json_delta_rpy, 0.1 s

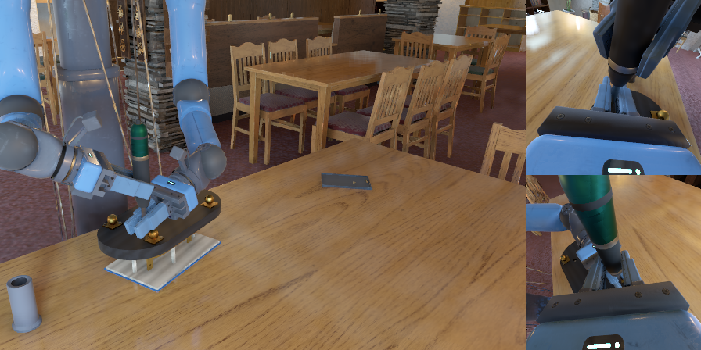R 526 -108 216, 12 88 -47, 99 -14 -2, 30. L 532 -126 139, 34 -89 -30, -93 -37 2, 14. Base. Camera 1291 -403 573, -74 55 -38, 58 81 3

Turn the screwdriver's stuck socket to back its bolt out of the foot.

{"right": {"position": {"x": 1.7, "y": 1.6, "z": 0.0}, "rotation": {"roll": -0.5, "pitch": 0.5, "yaw": -0.3}, "grip": 0.00}, "left": {"position": {"x": -0.1, "y": 0.0, "z": 0.0}, "rotation": {"roll": -0.5, "pitch": 0.6, "yaw": 0.6}, "grip": 0.00}}
